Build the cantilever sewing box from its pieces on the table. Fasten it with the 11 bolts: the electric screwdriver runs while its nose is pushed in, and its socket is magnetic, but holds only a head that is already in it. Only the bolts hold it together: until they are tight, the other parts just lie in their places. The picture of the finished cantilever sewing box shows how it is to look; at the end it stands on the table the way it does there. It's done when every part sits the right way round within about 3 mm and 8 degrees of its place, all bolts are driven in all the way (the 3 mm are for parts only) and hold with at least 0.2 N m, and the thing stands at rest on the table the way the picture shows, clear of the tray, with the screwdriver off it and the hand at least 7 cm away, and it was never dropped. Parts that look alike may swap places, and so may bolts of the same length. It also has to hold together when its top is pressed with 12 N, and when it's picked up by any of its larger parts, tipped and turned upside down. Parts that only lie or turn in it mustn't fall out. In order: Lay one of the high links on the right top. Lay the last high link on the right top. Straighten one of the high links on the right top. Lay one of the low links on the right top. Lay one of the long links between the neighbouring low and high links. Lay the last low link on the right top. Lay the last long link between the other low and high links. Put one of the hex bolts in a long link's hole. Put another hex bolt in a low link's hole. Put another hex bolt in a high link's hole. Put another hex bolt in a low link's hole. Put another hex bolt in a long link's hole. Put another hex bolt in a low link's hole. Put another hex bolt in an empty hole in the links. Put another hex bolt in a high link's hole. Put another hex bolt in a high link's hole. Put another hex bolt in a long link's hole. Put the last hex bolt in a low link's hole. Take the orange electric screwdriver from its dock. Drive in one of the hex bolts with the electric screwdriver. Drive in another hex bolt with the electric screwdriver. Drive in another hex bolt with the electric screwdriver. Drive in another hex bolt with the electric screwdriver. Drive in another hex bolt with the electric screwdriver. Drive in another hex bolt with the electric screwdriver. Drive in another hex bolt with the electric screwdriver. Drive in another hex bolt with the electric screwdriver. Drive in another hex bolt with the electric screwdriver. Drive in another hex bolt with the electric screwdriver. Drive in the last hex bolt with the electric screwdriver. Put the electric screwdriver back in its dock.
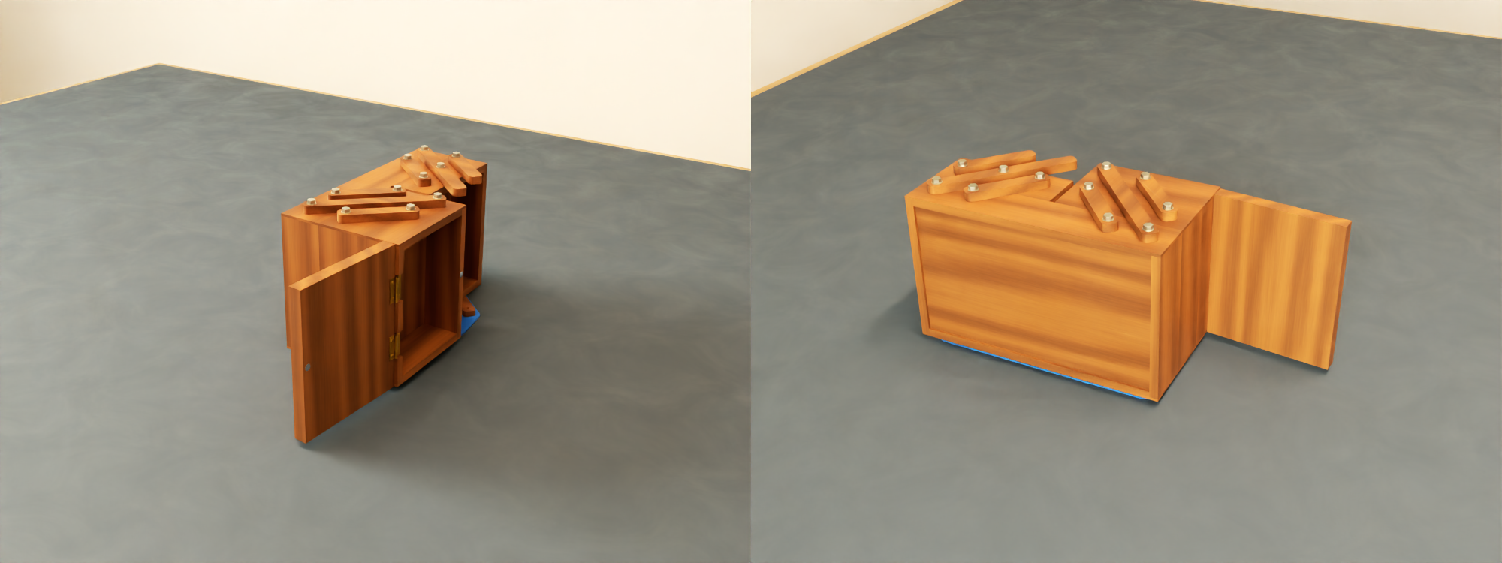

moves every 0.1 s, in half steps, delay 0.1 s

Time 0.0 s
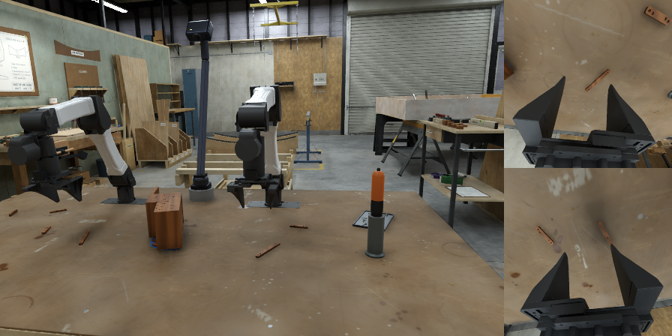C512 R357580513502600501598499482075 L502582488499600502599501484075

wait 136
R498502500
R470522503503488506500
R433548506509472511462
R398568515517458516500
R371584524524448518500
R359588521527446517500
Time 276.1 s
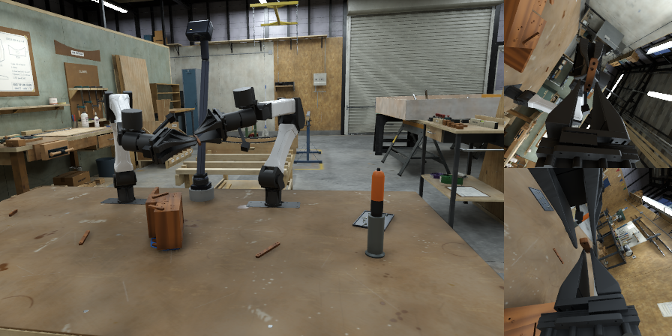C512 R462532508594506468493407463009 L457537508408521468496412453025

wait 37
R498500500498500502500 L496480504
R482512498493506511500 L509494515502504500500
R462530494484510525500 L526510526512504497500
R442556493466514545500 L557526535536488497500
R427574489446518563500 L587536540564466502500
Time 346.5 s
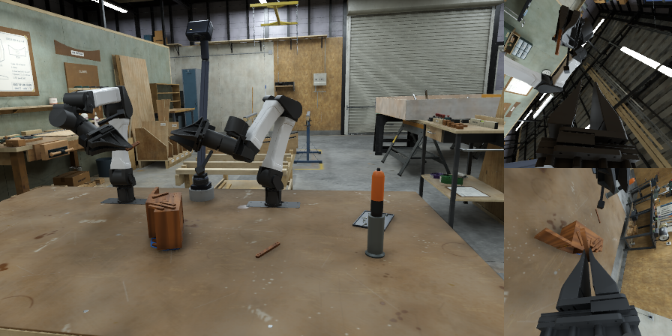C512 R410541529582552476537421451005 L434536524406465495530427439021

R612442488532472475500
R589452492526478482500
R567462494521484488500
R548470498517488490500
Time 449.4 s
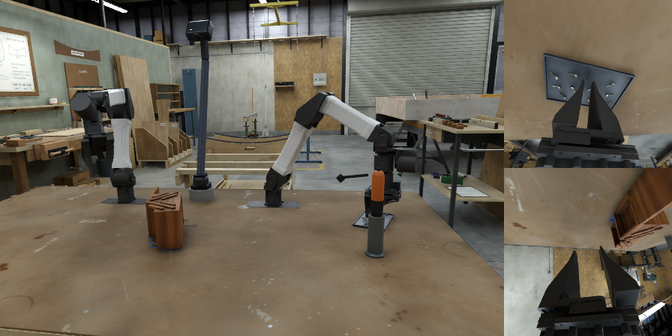C512 R383560517527574439589505545040 L588603521496600502548500588013

L493526505505500509500
L493526505
L493526505
L494524503503500506500
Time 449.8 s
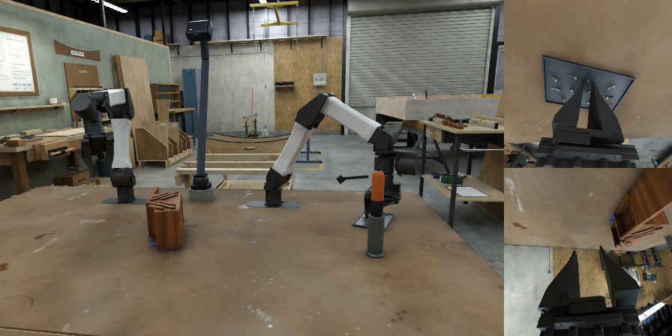C512 R383560517527574439589505545040 L587604521494600503548500588013

L496522504503500506500
L496522504
hold
hold
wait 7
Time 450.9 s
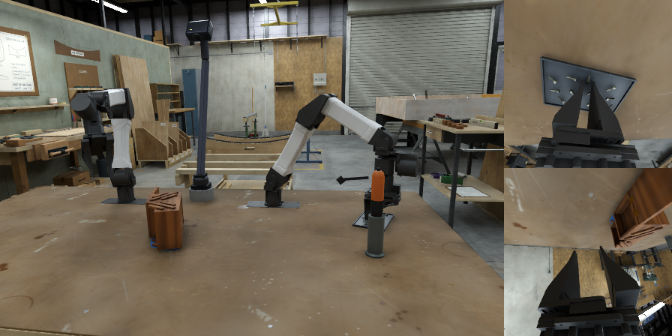C512 R383560517527574439589505545040 L587605521494600503548500588013

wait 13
L496518504
L498508502502500502500
L500498500500500500486
L502496500
hold
hold
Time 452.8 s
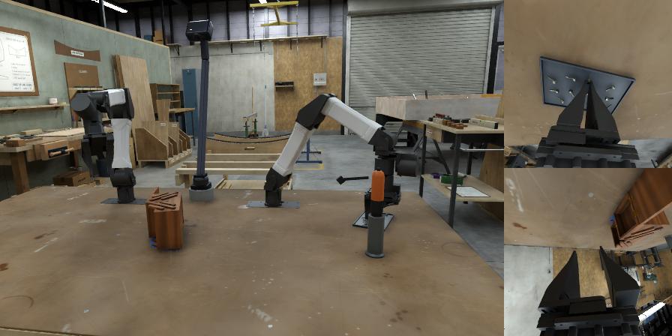C512 R383560517527574439589505545040 L587605521494600504548499588006

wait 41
R514504501511510493500 L502490498498500498500
R543522510542534482500 L504480496496500496500
R573538509573558473500 L507470495495500493500
R597550497597578471500 L509466495493500491500
R604554486603586477500 L503462494
R597554477598586487500 L491456491493502493500
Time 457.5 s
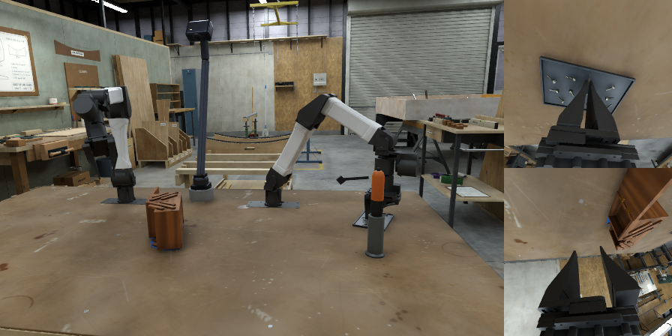C512 R393563514527585454595485529040 L587604521495600504548499588006

R585546474583574498500 L477452486488506495500
R577538469564558502500 L464448479485512493500
R565530470546542504500 L440444472479520488500
R550524477 L406442469475528486500
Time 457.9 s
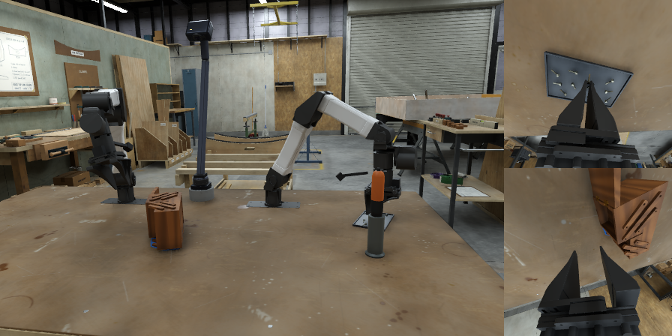C512 R406570506522595478597477494040 L586600520499600500549500587006

R534518485 L381442467469536483500
L365446465465544483500
L356452467461552482500
L350460468459556484500
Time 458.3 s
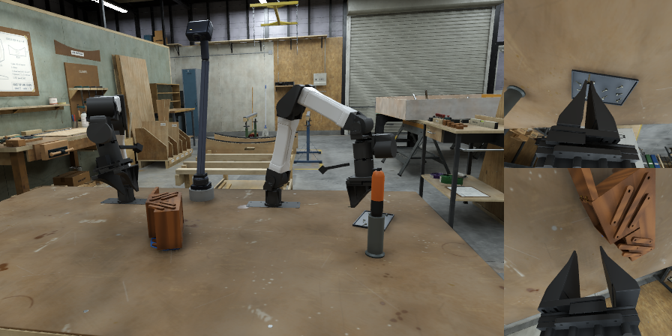C512 R412572503520597485596478484040 L567591516505599488565506576006

L348464468457562484500
R502506500 L347466466455566486500
L345468463451572487500
L343470463449578489500
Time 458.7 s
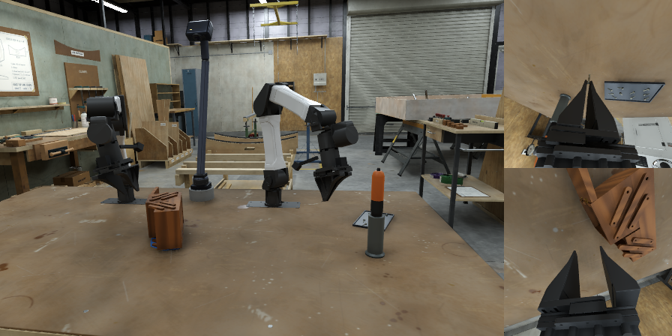C512 R411572503519597486596478483040 L547587514506595471582511555006

L339472463446582493500
R502508498504502504500 L337470463444586497500
L335466461440588500500
L333460460437588504500
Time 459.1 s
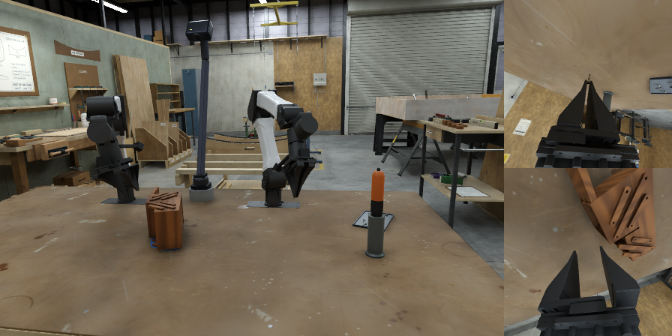C512 R411571503519597486596478483040 L524583510494586449597516517006

L331452462437588506500
L327448462435586510500
L325448462436584514500
L325454464440582517500
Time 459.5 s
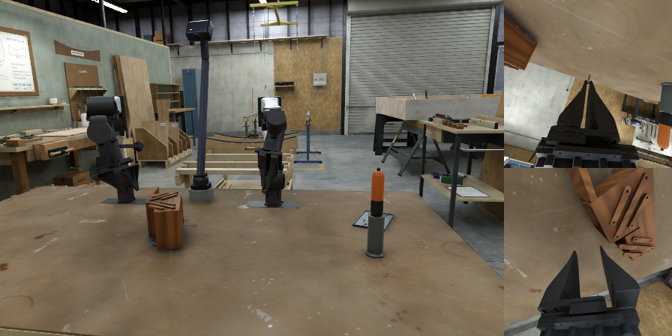C512 R411571503519597486596479483040 L498577506464567435593517466006

L326458466442576519500
L328454466444572521500
L327446464443568525500
L323430461443564527500
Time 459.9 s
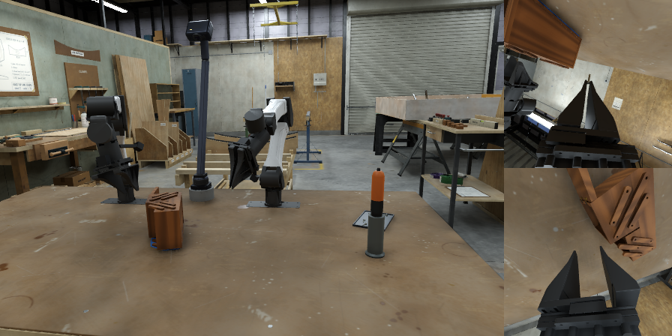C512 R411571503519597486596479483040 L477573503440552439576514437006

L321422461443560529500
L318428465447556529500
L320434471453552530500
L324440472457548528500
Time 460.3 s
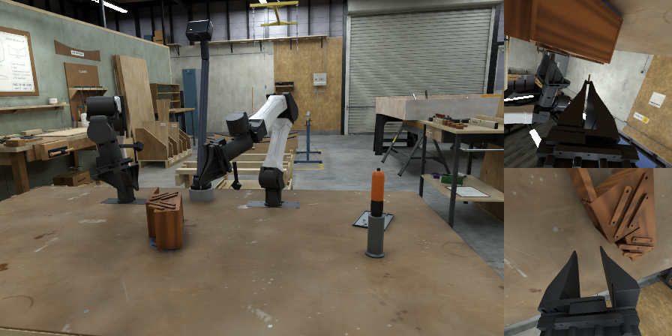C512 R411571503519597486596479483040 L451570501419535453552509415006

L336448475461542527500
L352462476466534523500
L381488483474528518500
L416518494483520510500
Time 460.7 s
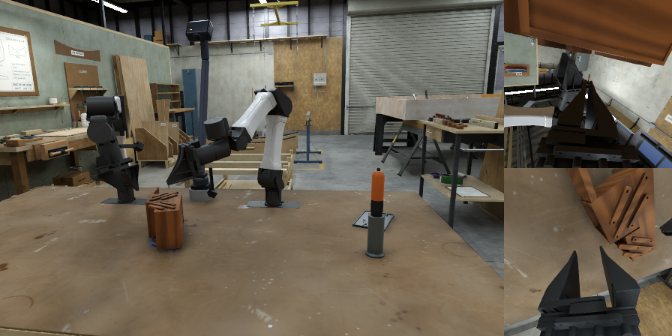C512 R411571503519597486596479483040 L430569498409524465537503407006

L448534499489514505500
L470534501494510503500
L484526502494508501500
L491522505496506502500
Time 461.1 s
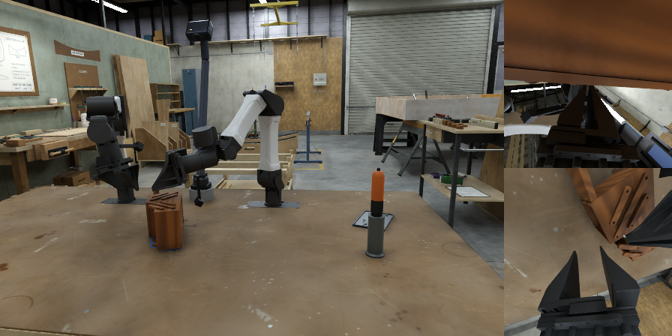C512 R411571503519597486596479483040 L425573498408522468533502406006

L495522508
hold
hold
hold
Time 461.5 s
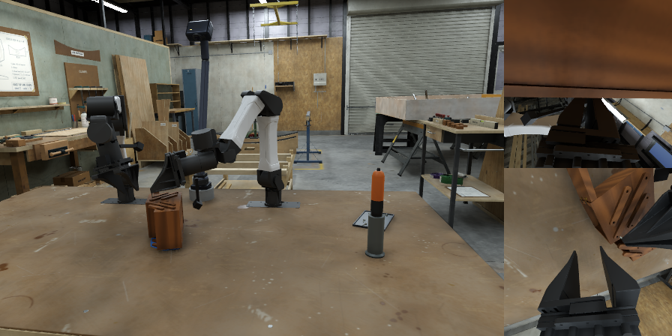C512 R411571503519597486596479483040 L425574498407521469533502405006

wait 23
L497514508
L498508500496502500500
L497504494494502499500
L497502494
L497504494
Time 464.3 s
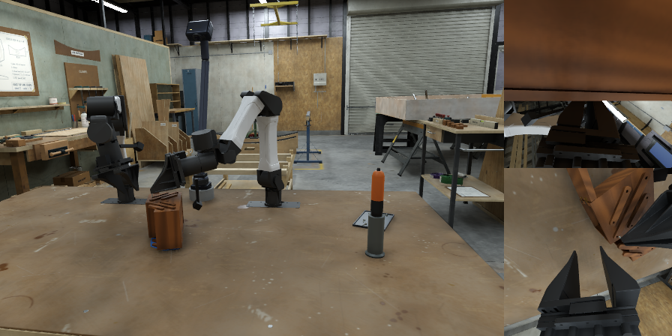C512 R411571503519597486596479483040 L425574497407521468533500405006

hold
L494508495
L494510495
L494514497498502500500
L496516498500500498500
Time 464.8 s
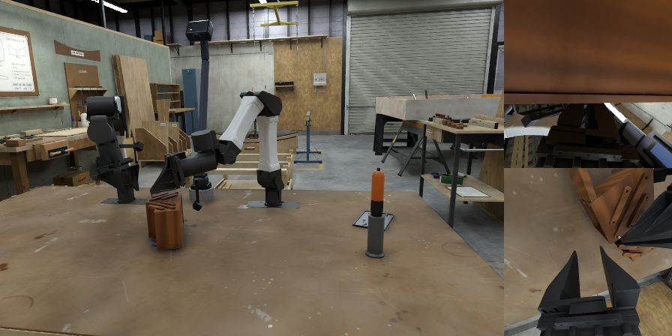C512 R411571503519597486596479483040 L424575497408521468533500405006

L496518500502500498500
L498516496502496498500
L499516494
L498514500502500498500
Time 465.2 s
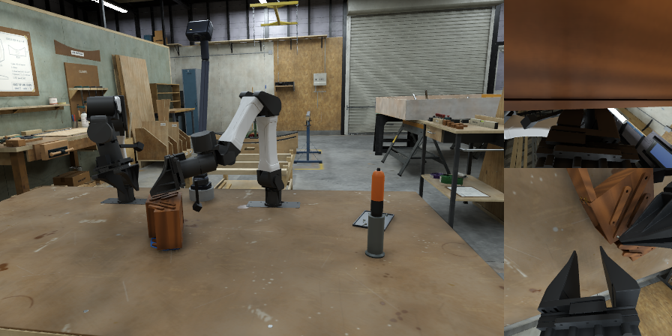C512 R411571503519597486596479483040 L424576497408521468533501406006

L495514508504506500500
L495514510
L495514508
L498516498502500498500
R502510500 L503516490502494496500
L503516488502492496500
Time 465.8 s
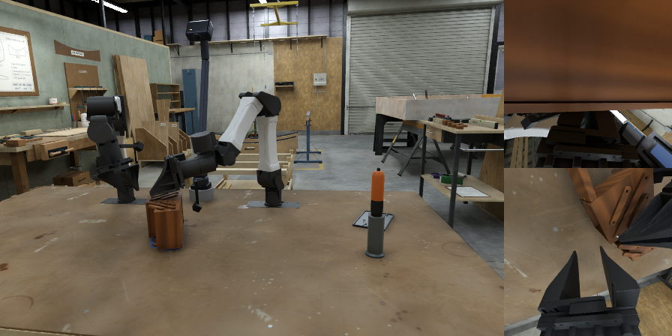C512 R411571503519597486596479483040 L424576497408522469532501405006

L501514492502494496500
L498514502504500498500
L495514510504506498500
L497518506506504497500
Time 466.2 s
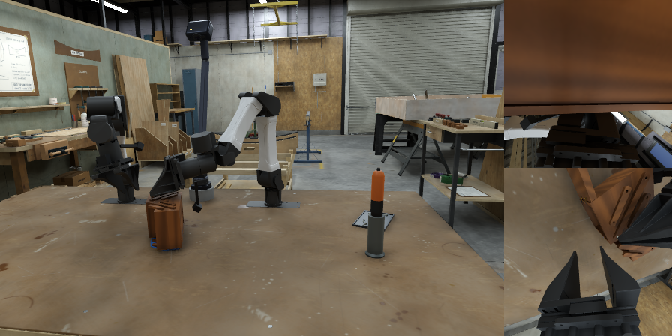C512 R411571503519597486596479483040 L424576497408522468533501406006

L502522504506502497500
L502522502507500495500
L502522502
hold
hold
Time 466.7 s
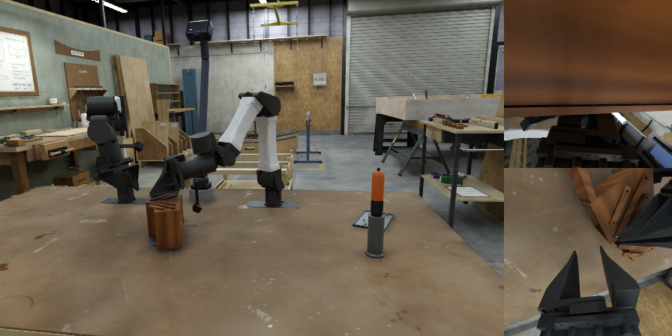C512 R412571503519597486596479483040 L424577497408522468533501406006

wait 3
L500512502504500498500
L500500500500500500500
L498494498498500502514
L498494498498500502508
hold
hold
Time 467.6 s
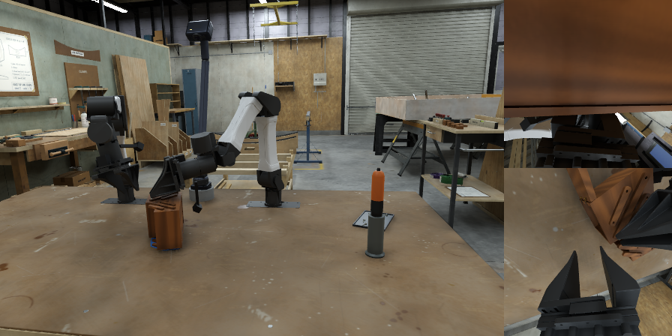C512 R412571503519597486596479483040 L424577497408522468533501406014

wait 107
L500490498
L500478498496500504500
L502466500493500505500
L500458500491500507500
L502454502493500507500
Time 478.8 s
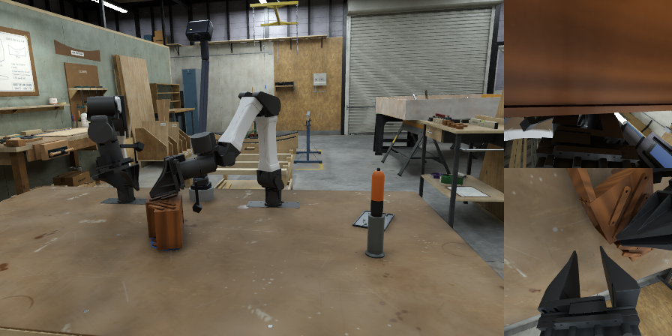C512 R412571503519597486596479483040 L424575497408521468533501406014

L506456503500496504500
L520468502508490499500
L550490505517482492500
L584504506525470488500
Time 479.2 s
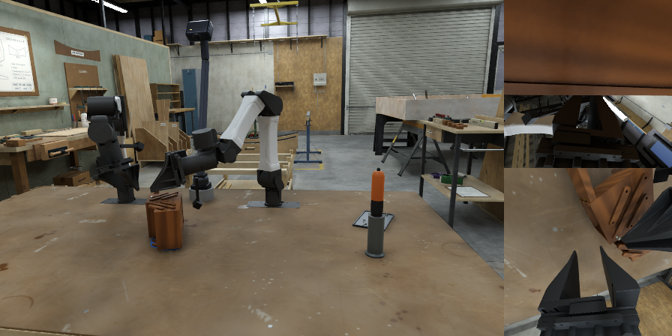C512 R412571503519597486596479483040 L426573497408521467534501406014

L622512507529460487500
L657526515534448485500
L677546522540440484500
L682556529542436482500
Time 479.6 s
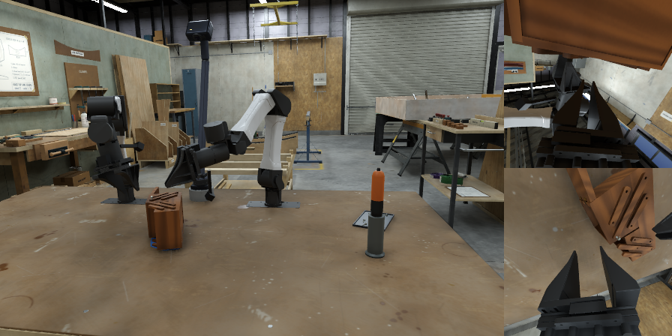C512 R412571503519597486596479483040 L445571498418528450554508416014

L684564533546430482500
L686570535548426484500
L688572536548420484500
L688572534547416486500
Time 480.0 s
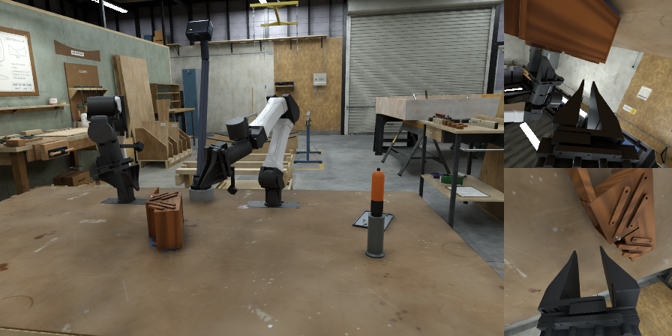C512 R412571503519597486596479483040 L466574499435537434574514435014

L686572535547412488500
L684566535545408492500
L682550531541404496500
L680534527534400497500
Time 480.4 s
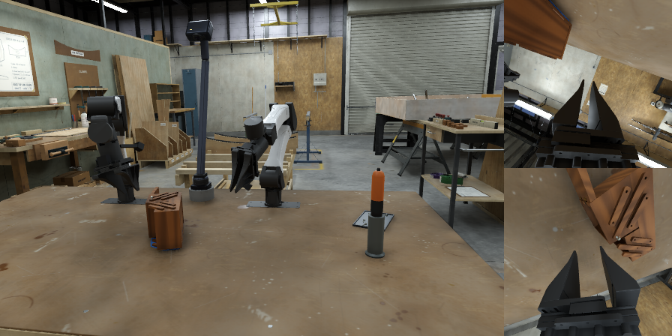C512 R412571503519597486596479483040 L491578501465548419594519471014

L678528525532398499500
L677526522530396501500
L675522520526394500500
L671518518522394500500
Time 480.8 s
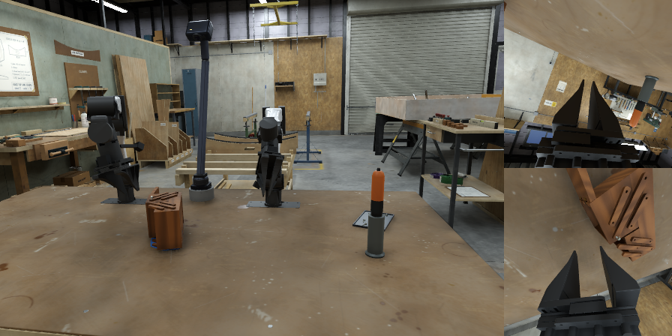C512 R412571503519597486596479483040 L515582503504559420596519519014

L669520518522396500500
L671520516518398500500
L674514512514398499500
L674508508508402497500
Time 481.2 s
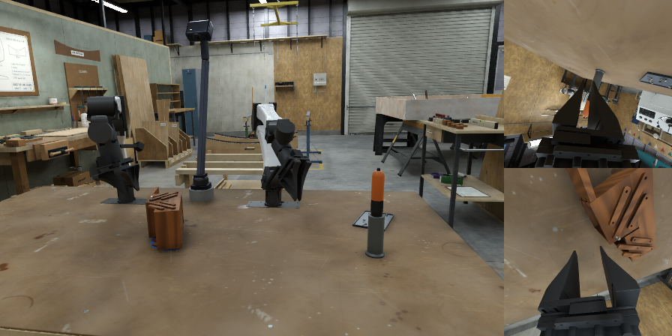C512 R412571503519597486596479483040 L538587506538568438577514562014

L672500504505406494500
L671498502503410492500
L673500502501414490500
L670508504503420490500
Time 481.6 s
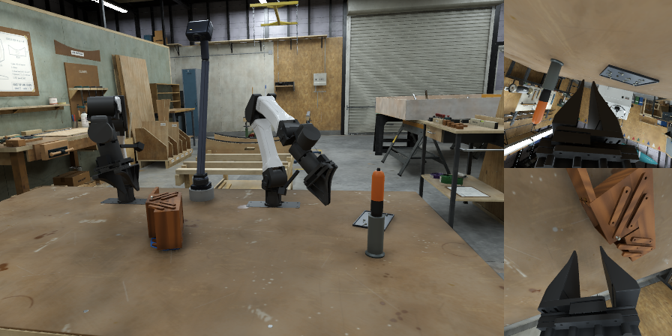C512 R412571503519597486596479483040 L560591509559573465545506589014

L666518505503428490500
L658526505503436492500
L643530501501446492500
L621532499499456492500
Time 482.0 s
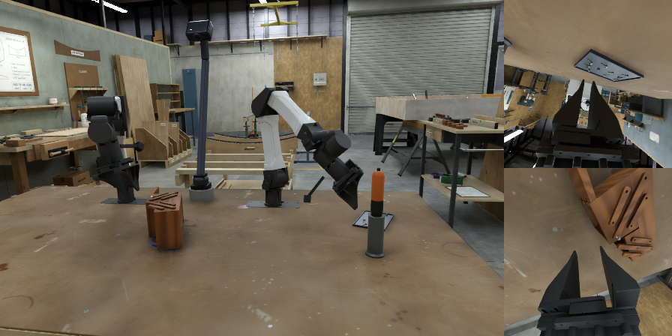C512 R412571503519597486596479483040 L583597512567574491513500599014

L593530497499468492500
L567530496499478494500
L540532504500484496500
L521532508502488498500
